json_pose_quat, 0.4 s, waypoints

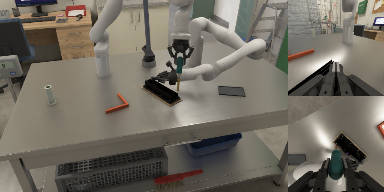R 483 53 245, 0 1 -100, -39 -92 -1, 31. L 313 -35 67, -41 -89 -20, -91 42 0, 1. Camera 1579 -364 778, -82 17 -54, 21 98 -2
{"right": {"position": [0.483, 0.053, 0.245], "rotation": [0.004, -0.980, 0.199, 0.000], "gripper": 0.031}, "left": {"position": [0.313, -0.035, 0.067], "rotation": [0.532, 0.415, -0.655, 0.340], "gripper": 0.001}}

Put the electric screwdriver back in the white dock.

{"right": {"position": [0.484, 0.051, 0.249], "gripper": 0.000}, "left": {"position": [0.312, -0.034, 0.068], "rotation": [0.531, 0.416, -0.655, 0.340], "gripper": 0.006}}
